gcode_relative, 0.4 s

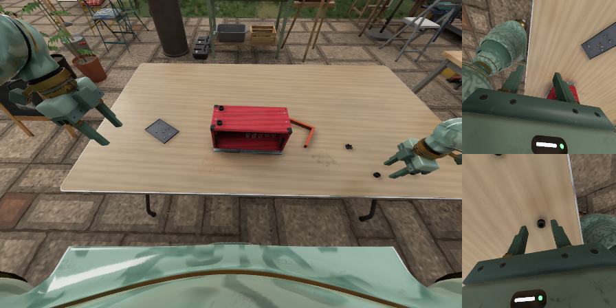R 414 -620 58, 0 0 -100, -98 20 0, 47. L 417 328 273, -9 -22 -97, 100 -6 -8, 60. Base. Head 0 57. Camera 140 0 590, 54 0 -84, 0 -100 0

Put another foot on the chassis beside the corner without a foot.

T1 G91 G1 X-0.1 Y2.6 Z-4.5 A0.0 B0.0 C0.0 S32.7
